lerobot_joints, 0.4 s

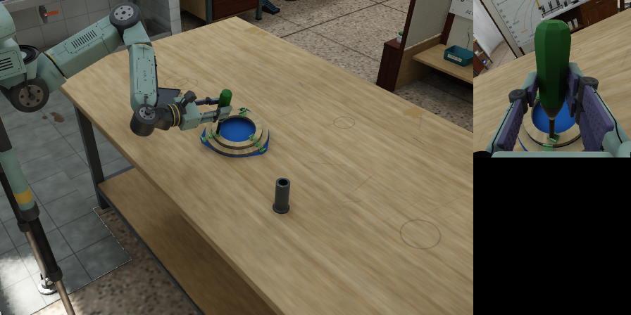R joints -1 111 105 126 151 108 -96, 668 -360 177, 98 -10 -16, -16 -92 -37, 33. Torso joints 577. Base. Camera -43 -1311 927, 49 61 -62, 78 -63 0
{"j1.pos": -0.5, "j2.pos": 110.7, "j3.pos": 104.6, "j4.pos": 125.7, "j5.pos": 151.4, "j6.pos": 108.4, "j7.pos": -96.5, "grip.pos": 28, "t1.pos": 577.2, "forward.pos": 0.0, "left.pos": 0.0, "turn_left.pos": 0.0}

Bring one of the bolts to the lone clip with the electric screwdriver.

{"j1.pos": -2.7, "j2.pos": 110.2, "j3.pos": 103.4, "j4.pos": 126.5, "j5.pos": 151.5, "j6.pos": 107.1, "j7.pos": -97.6, "grip.pos": 16, "t1.pos": 577.3, "forward.pos": 0.0, "left.pos": 0.0, "turn_left.pos": 0.0}
